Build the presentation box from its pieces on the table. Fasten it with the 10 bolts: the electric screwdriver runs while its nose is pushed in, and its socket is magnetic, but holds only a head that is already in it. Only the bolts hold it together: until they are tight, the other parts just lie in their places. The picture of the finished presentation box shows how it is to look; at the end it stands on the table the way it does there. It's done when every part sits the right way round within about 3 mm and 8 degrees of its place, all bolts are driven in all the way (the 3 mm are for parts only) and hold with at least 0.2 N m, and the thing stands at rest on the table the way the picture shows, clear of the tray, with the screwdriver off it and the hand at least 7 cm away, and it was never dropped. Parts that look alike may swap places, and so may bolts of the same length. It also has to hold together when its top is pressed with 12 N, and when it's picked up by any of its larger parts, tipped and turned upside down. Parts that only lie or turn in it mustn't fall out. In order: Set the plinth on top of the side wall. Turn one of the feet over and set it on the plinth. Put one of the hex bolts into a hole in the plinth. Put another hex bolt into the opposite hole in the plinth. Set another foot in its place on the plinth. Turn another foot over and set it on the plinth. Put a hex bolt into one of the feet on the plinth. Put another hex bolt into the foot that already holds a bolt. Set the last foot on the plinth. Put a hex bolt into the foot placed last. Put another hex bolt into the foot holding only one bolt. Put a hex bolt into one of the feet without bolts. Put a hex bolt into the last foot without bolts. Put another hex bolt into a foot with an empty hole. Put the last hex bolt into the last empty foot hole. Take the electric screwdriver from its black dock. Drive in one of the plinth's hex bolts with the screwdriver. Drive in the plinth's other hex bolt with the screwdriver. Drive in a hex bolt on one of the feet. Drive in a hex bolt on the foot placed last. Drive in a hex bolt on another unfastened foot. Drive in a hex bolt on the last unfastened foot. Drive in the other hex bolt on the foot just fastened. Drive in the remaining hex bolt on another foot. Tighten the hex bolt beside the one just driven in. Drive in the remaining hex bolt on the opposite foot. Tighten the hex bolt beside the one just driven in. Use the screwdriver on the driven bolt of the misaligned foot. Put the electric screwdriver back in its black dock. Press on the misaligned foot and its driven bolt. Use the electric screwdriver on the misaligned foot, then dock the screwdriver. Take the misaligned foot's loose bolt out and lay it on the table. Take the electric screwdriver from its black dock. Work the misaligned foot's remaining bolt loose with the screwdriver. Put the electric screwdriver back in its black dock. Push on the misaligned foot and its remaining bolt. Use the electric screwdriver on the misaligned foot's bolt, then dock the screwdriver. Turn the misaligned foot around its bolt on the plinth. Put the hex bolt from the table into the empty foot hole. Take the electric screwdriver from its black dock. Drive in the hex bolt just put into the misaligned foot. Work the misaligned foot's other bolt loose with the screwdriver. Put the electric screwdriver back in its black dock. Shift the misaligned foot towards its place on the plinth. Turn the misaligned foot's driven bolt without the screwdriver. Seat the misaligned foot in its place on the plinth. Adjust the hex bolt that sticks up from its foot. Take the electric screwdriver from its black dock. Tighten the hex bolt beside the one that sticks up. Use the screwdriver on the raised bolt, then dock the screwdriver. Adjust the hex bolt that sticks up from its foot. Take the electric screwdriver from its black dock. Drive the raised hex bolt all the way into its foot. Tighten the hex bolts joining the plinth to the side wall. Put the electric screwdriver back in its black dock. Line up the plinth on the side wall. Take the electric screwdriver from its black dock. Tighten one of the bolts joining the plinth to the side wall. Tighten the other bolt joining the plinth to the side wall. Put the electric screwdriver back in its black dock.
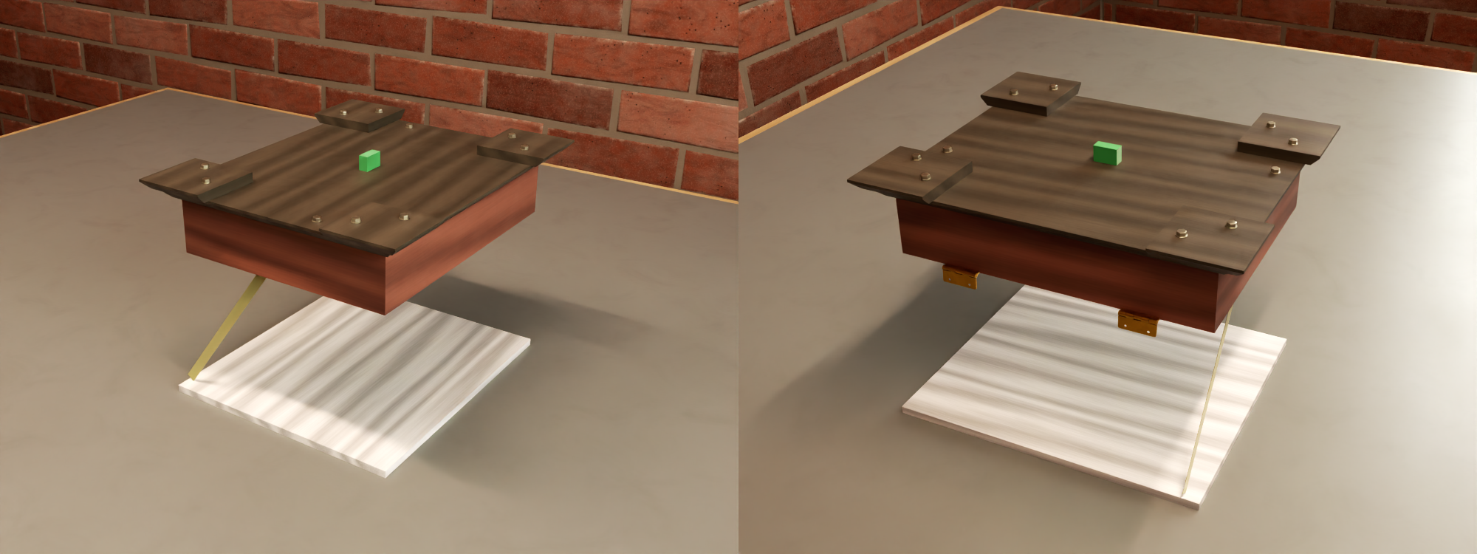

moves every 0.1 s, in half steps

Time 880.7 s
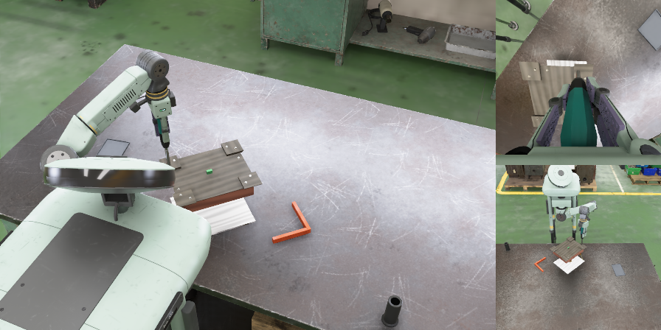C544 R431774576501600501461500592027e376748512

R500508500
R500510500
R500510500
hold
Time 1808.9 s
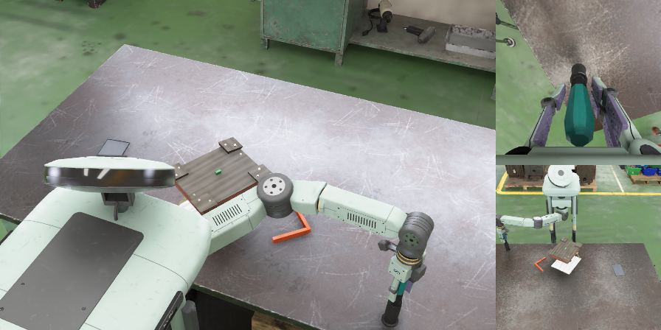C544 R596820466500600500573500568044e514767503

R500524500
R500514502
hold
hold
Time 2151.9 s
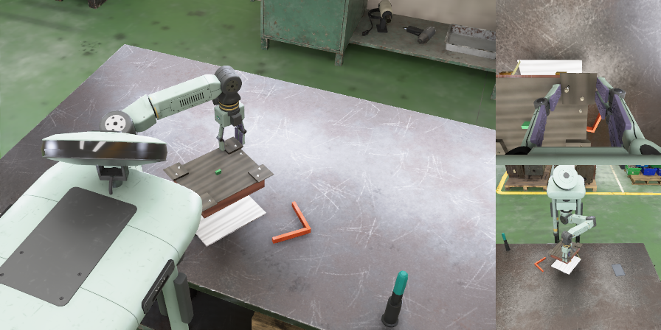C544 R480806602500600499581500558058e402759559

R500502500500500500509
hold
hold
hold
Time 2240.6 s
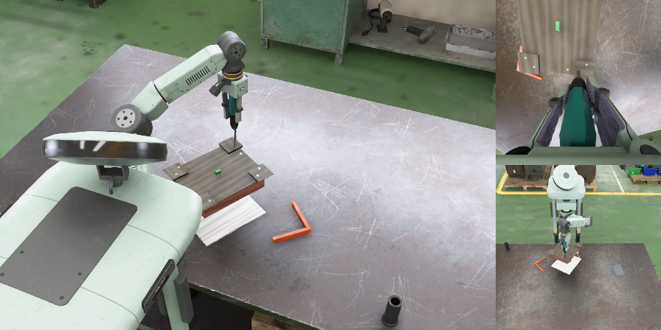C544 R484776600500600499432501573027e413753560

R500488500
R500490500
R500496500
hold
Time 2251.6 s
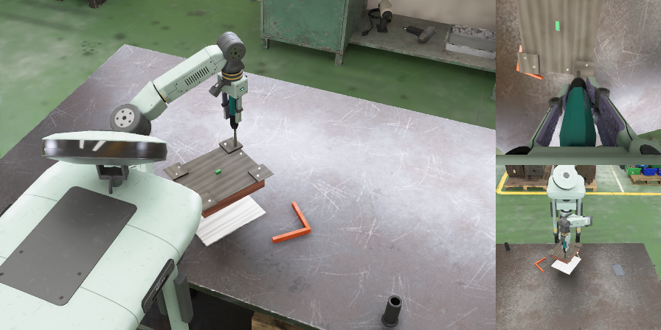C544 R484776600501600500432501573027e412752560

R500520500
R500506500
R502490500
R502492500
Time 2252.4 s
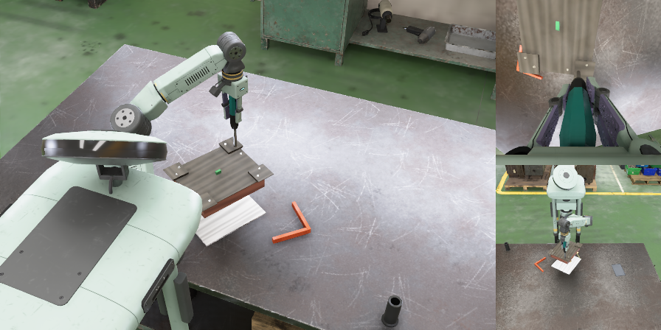C544 R484776600500600499432501573027e412752560

hold
hold
hold
hold
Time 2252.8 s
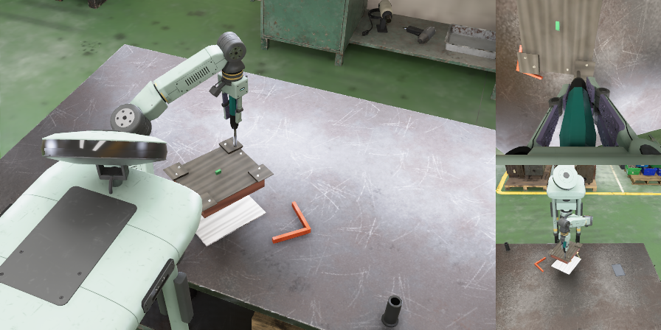C544 R484776600500600499432501573027e412752560

hold
hold
hold
hold
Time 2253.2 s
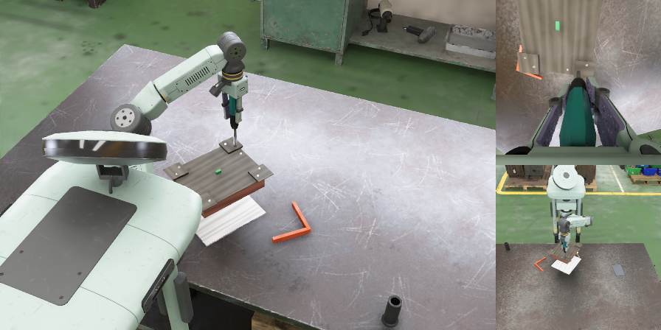C544 R484776600500600499432501573027e412752560

hold
hold
hold
hold
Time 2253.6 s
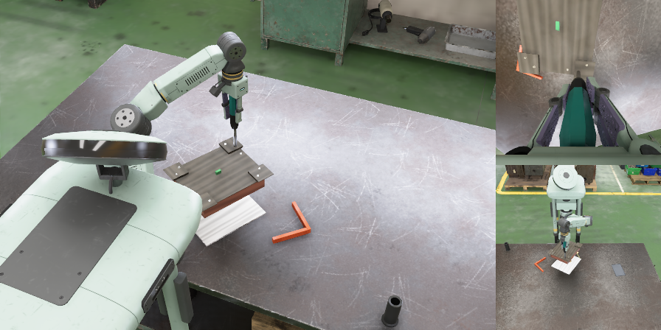C544 R484776600500600499432501573027e412752560

hold
hold
hold
hold
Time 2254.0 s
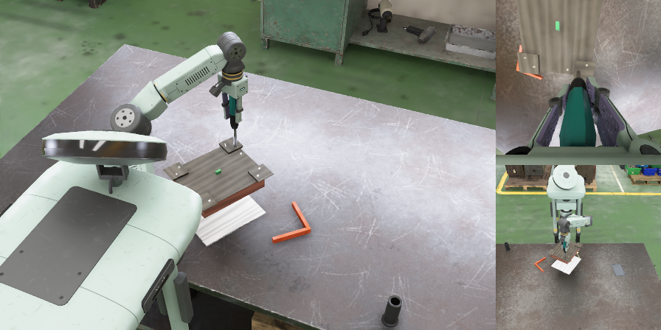C544 R484776600500600499432501573027e412752560

hold
hold
hold
hold
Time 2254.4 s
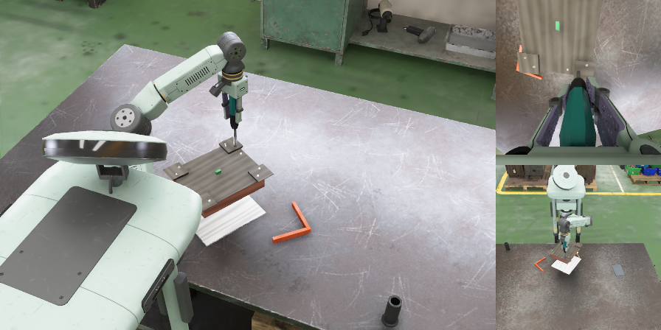C544 R484776600500600499432501573027e412752560

hold
hold
hold
hold
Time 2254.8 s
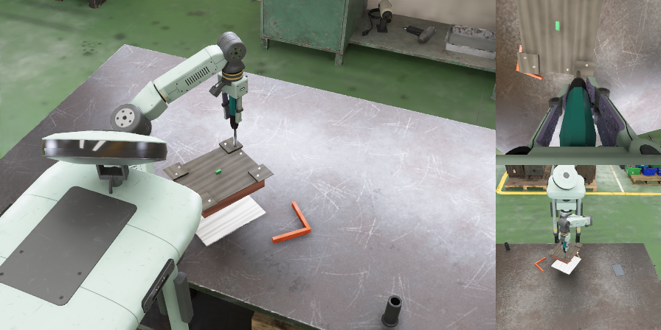C544 R484776600500600499432501573027e412752560

hold
hold
hold
hold
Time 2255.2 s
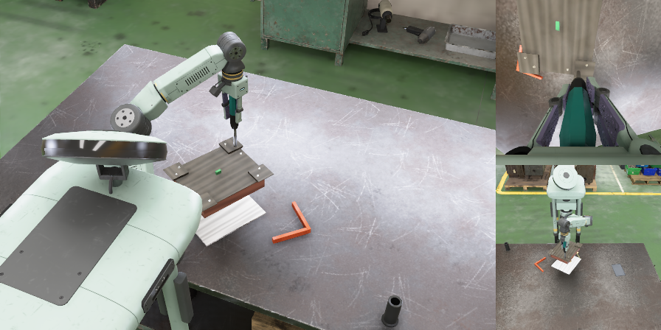C544 R484776600500600499432501573027e412752560

hold
hold
hold
hold
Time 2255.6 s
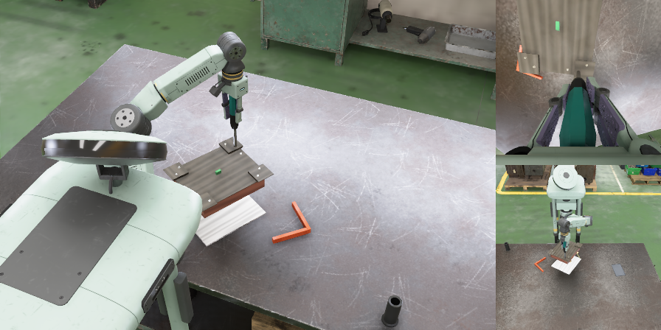C544 R484776600500600499432501573027e412752560

hold
hold
hold
hold
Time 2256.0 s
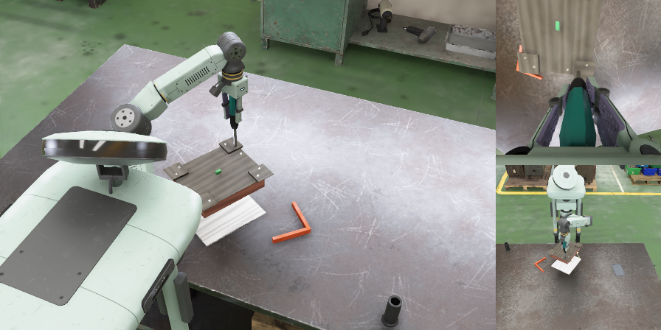C544 R484776600500600499432501573027e412752560

hold
hold
hold
hold
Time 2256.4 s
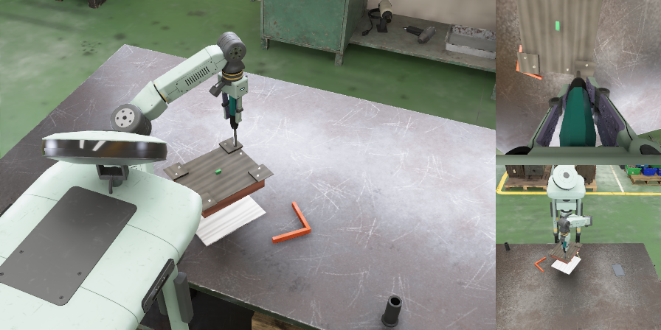C544 R484776600500600499432501573027e412752560

hold
hold
R500504500
R500518500
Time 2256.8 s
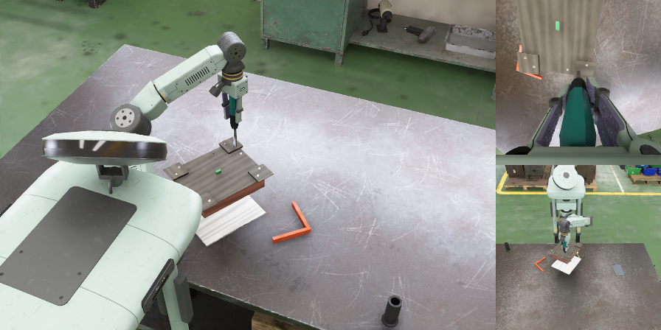C544 R484776600500600500432500573027e412752560

hold
R500500500
R500490500
R500494500
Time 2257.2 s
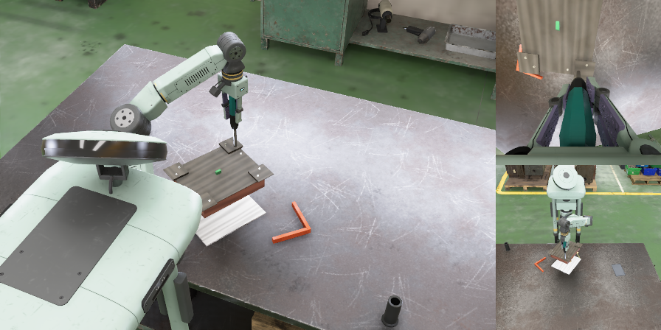C544 R484776600501600500432501573027e412752560

hold
hold
R500506500
R500518500
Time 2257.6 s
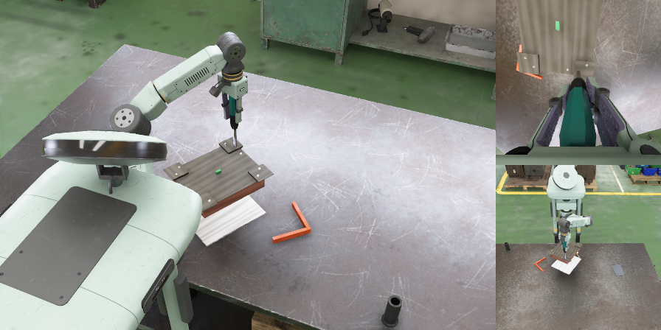C544 R484776600501600500432500573027e412752560

R500518500
R500500500
R500490500
hold
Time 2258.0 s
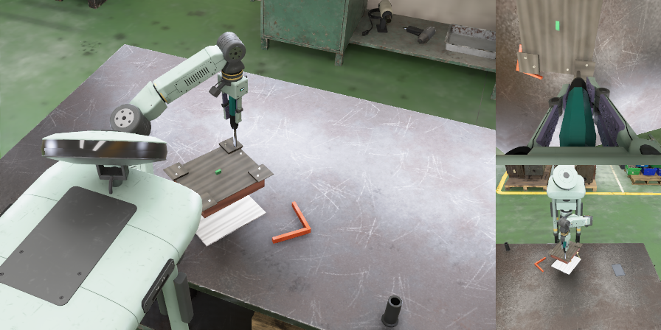C544 R484776600501600500432501573027e412752560

R500500500
hold
R500506500
R500518500
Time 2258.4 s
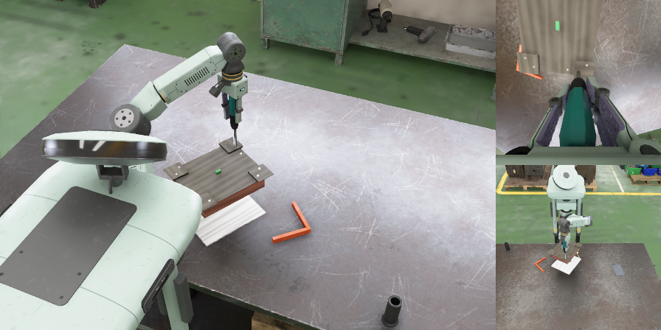C544 R484776600501600500432501573027e412753560

hold
R500498500
R500490500
hold
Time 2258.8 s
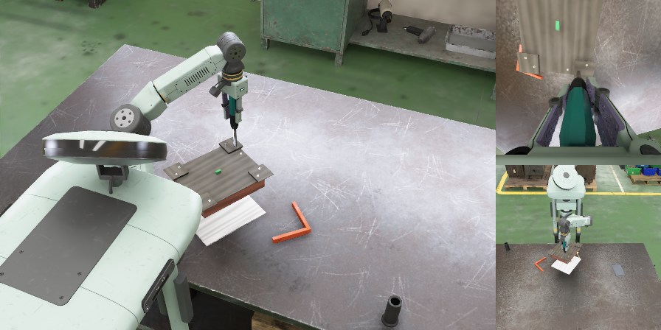C544 R484776600501600500432501573027e412752560

R500498500
hold
hold
hold
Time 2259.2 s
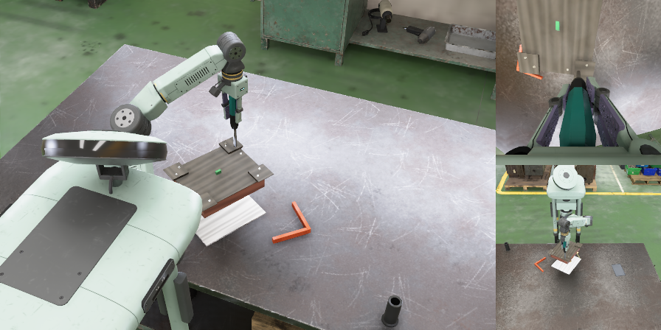C544 R484776600501600500432501573027e412752560

hold
hold
hold
hold
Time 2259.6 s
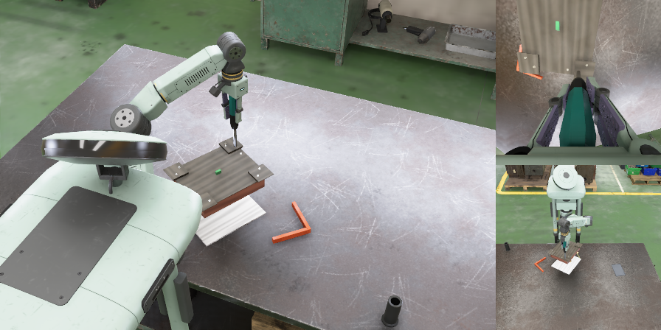C544 R484776600501600500432501573027e412752560

hold
hold
hold
R500508500
R500520500
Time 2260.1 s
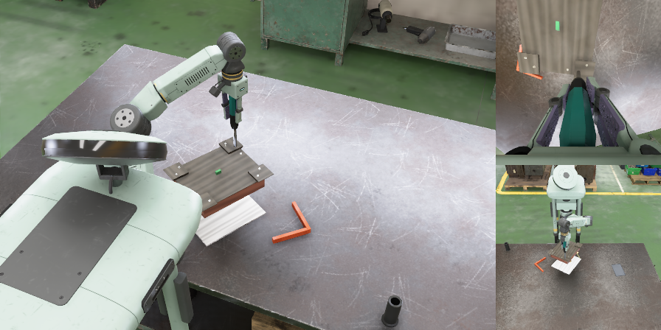C544 R484776600501600500432501573027e412753560

R500514500
R500496500
R500490500
R500496500
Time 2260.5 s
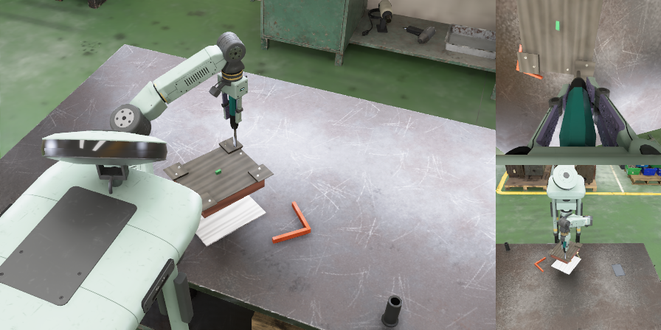C544 R484776600501600500432501573027e412753560

hold
hold
R500508500
R500520500
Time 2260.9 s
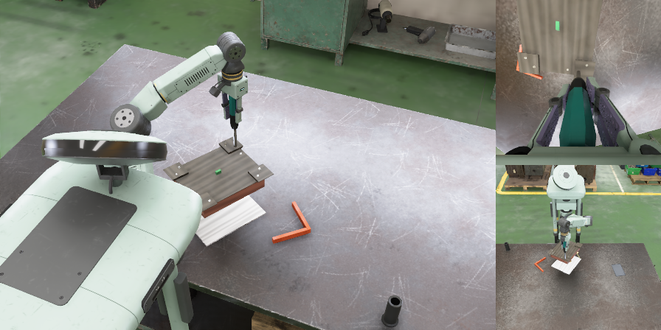C544 R484776600501600500432501573027e412753560

R500514500
R500494502
R500490502
hold
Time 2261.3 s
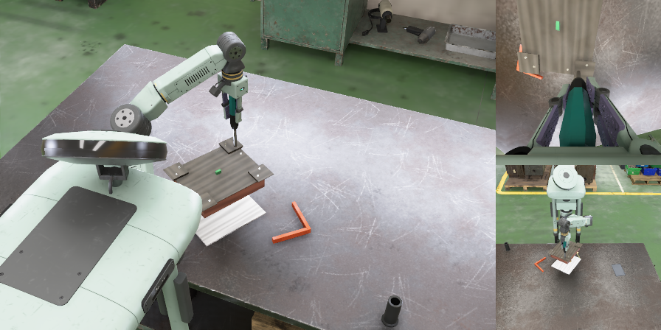C544 R484776600501600499432501573027e412753560

R498498498
hold
R500508500
R500520500
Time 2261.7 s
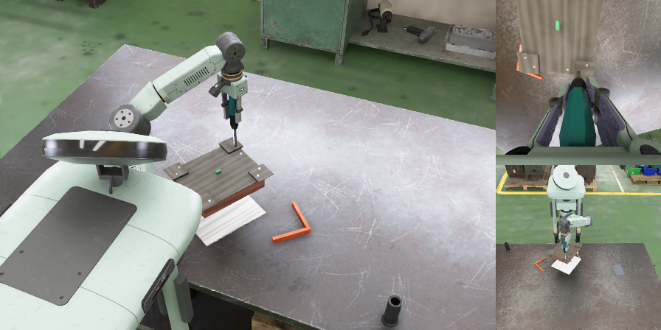C544 R484776600501600500432501573027e411753560

R500516500
R500496502
R500490502
hold
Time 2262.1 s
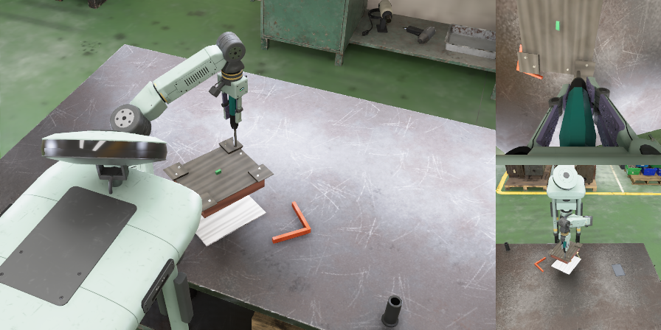C544 R484776600501600499432501573027e412753560

hold
R500500498
hold
R500500500
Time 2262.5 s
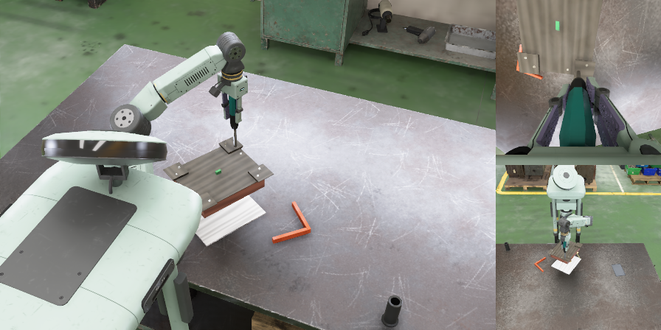C544 R484776600501600500432501573027e412753560

hold
hold
hold
hold
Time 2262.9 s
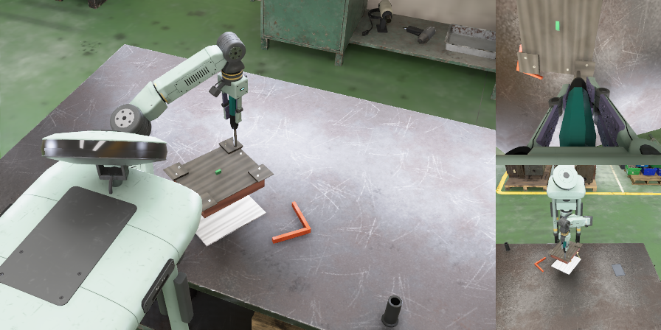C544 R484776600501600500432501573027e412753560

hold
hold
hold
hold
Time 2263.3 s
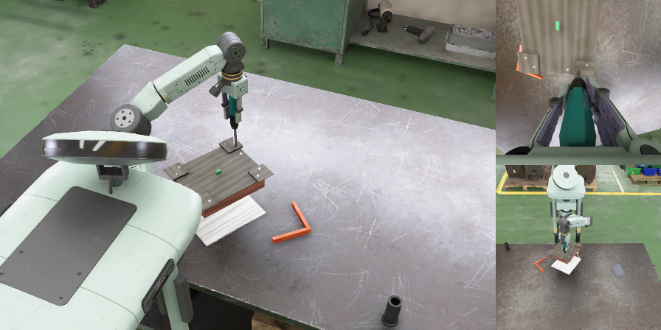C544 R484776600501600500432501573027e412753560

hold
R500508500
R500522500
R500514500
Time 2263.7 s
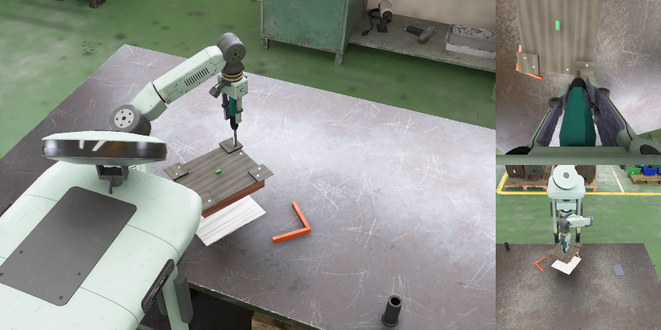C544 R484777600501600500432501573027e411753560

R500494500
R500490500
hold
R500498500
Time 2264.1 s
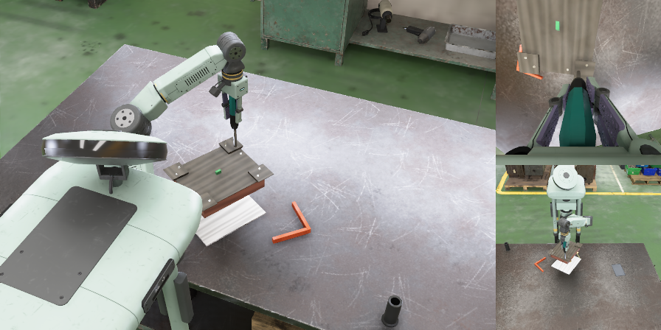C544 R484776600501600500432501573027e412753560

hold
R500508500
R500520500
R500514500
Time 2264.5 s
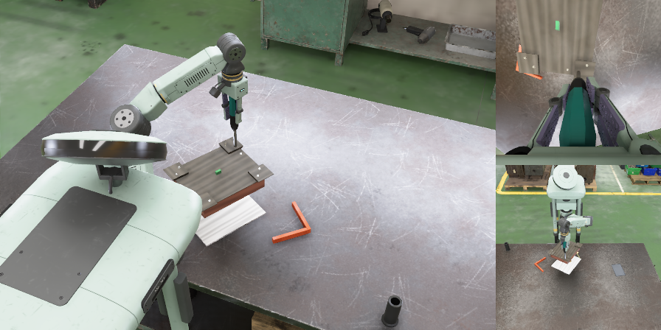C544 R484777600501600500432500573027e411753560

R500492502
R500490502
R500496500
hold
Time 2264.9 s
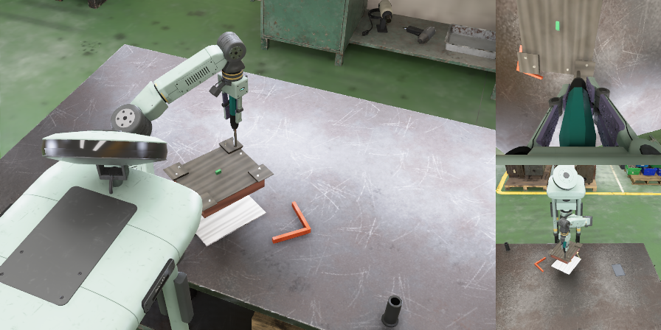C544 R484776600501600499432501573027e412753560

hold
R500508500
R500520500
R500512500
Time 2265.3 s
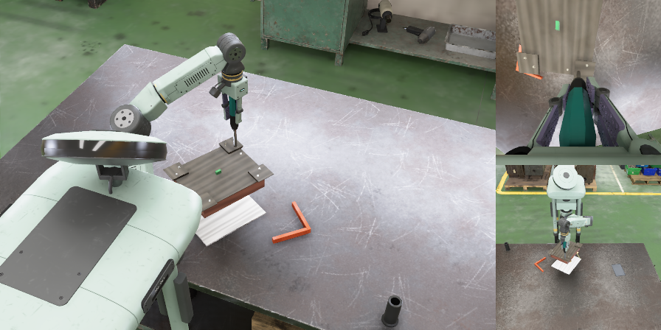C544 R484777600501600500432500573027e411753560

R500492502
R500490502
hold
hold
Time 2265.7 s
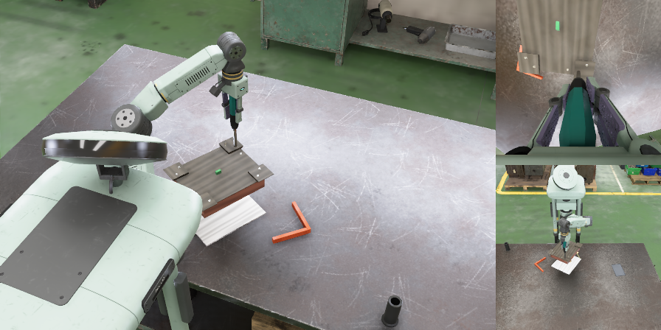C544 R484776600501600499432501573027e412753560

hold
hold
R500498500
hold
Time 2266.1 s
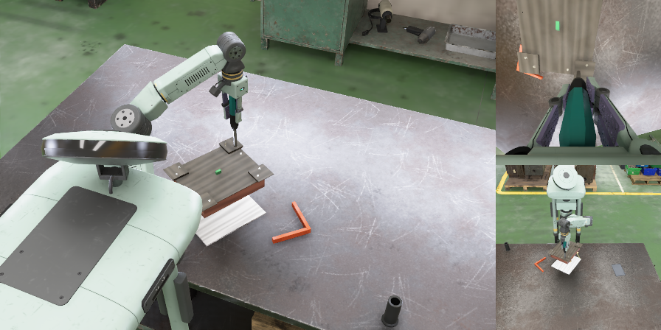C544 R484776600501600499432501573027e412753560

hold
hold
hold
hold
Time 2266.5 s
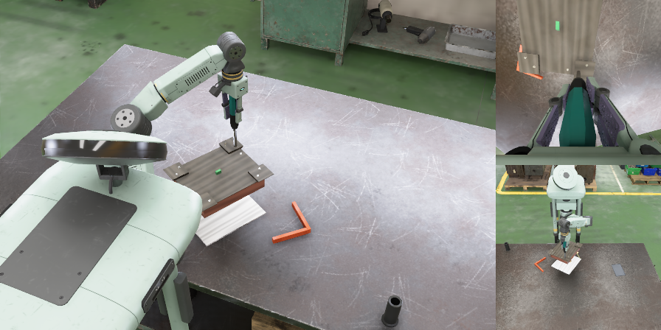C544 R484776600501600499432501573027e412753560

hold
hold
hold
hold
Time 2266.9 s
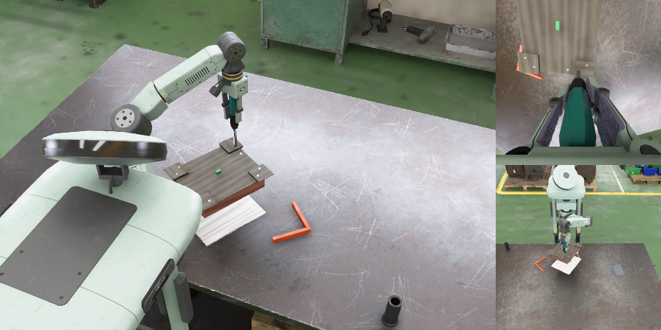C544 R484776600501600499432501573027e412753560

hold
hold
hold
hold
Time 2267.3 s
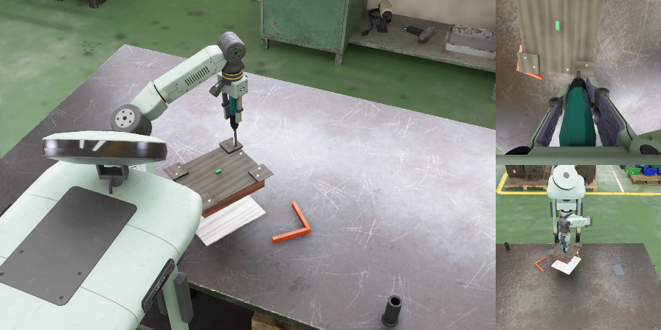C544 R484776600501600499432501573027e412753560

hold
hold
hold
hold
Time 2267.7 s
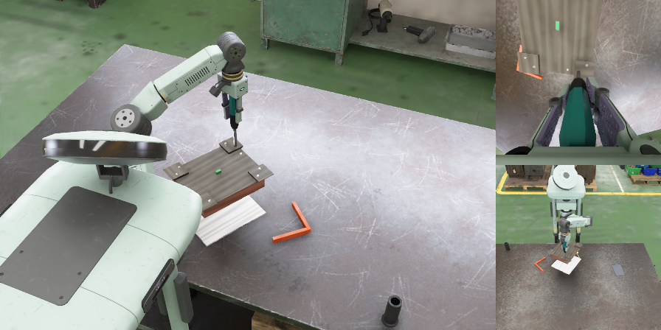C544 R484776600501600499432501573027e412753560

hold
hold
hold
hold
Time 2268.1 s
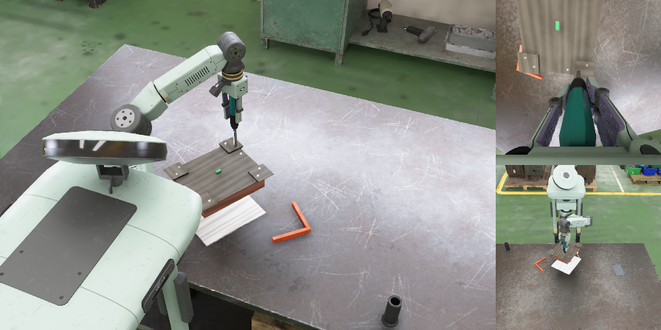C544 R484776600501600499432501573027e412753560

hold
hold
hold
hold
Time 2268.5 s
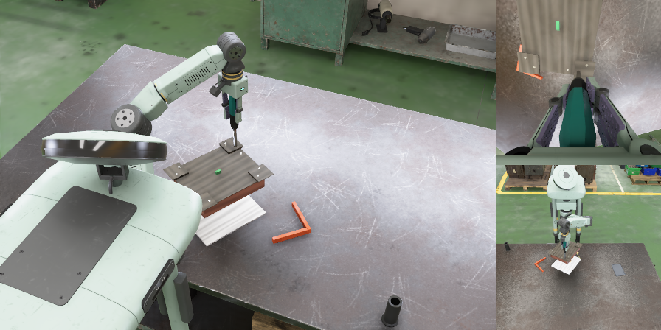C544 R484776600501600499432501573027e412753560

hold
hold
hold
hold
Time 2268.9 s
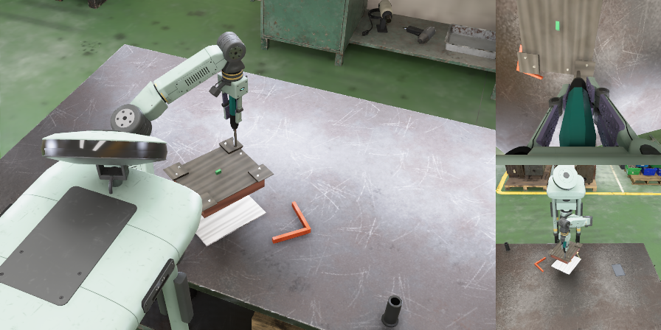C544 R484776600501600499432501573027e412753560

hold
hold
hold
hold
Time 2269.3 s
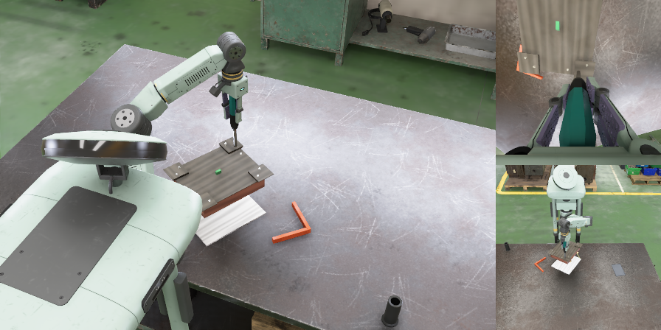C544 R484776600501600499432501573027e412753560

hold
hold
hold
hold
